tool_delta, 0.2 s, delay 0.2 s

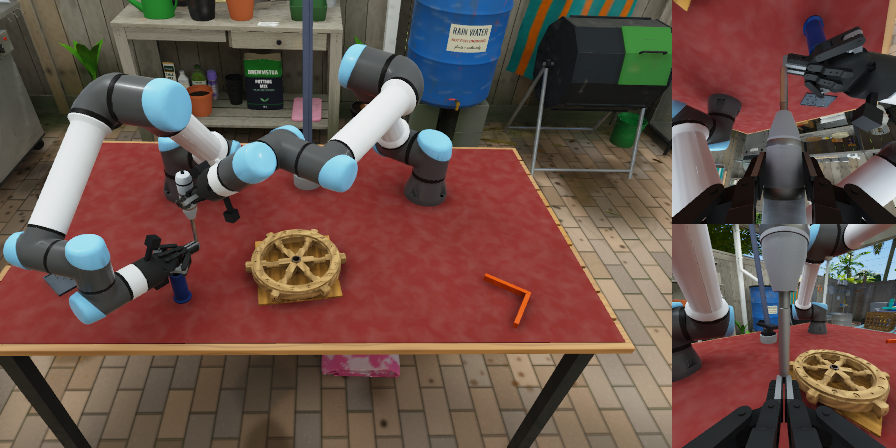R -344 849 869, 61 10 79, 79 0 -61, 2. L -321 691 883, -67 64 39, -51 0 -86, 37. Camera 1001, 2 65 76, 100 -4 0

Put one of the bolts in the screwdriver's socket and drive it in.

R499500496500500500518 L498499496500500500490
